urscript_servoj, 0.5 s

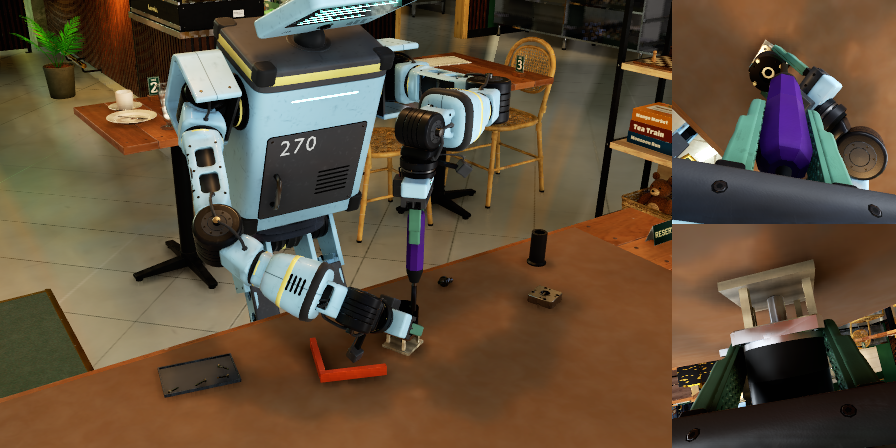R joints 73 20 -75 60 118 -69 85, 481 -18 47, -34 75 -57, -91 -41 0, 60. L joints 112 7 -88 78 92 -92 115, 509 -16 267, 1 -1 -100, 71 -71 1, 32. Torso joints 465. Camera 1559 -826 870, -78 47 -40, 52 86 -1
servoj([1.2768, 0.3495, -1.3114, 1.0417, 2.0614, -1.2032, 1.4918]) # right
rq_move(116) # right
servoj([1.9470, 0.1277, -1.5412, 1.3539, 1.6011, -1.6032, 2.0120]) # left
rq_move(180) # left
set_torso([0.465])

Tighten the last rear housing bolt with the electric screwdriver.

servoj([1.2778, 0.3492, -1.3125, 1.0419, 2.0586, -1.2013, 1.4924]) # right
rq_move(130) # right
servoj([1.9345, 0.1295, -1.5429, 1.3484, 1.6049, -1.5987, 2.0037]) # left
rq_move(194) # left
